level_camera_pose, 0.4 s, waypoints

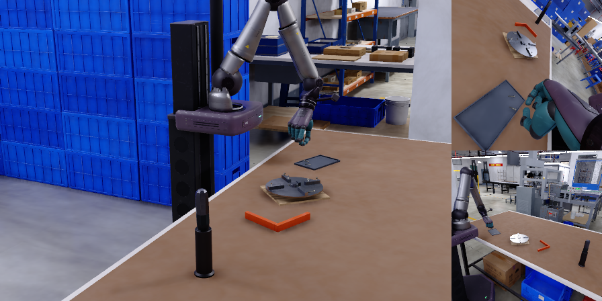R 281 619 2112, 4 100 0, -54 2 -84, 0, tips 17 37 106, 18 57 108, 6 43 74, -10 40 66, -21 39 60. Base. Camera 682, 0 29 96, 100 1 0
R570655778504600500446502416000t500500500i500500500m500500500r500500500l500500500 B500500500

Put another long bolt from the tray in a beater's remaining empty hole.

R570663779513599502451508413000
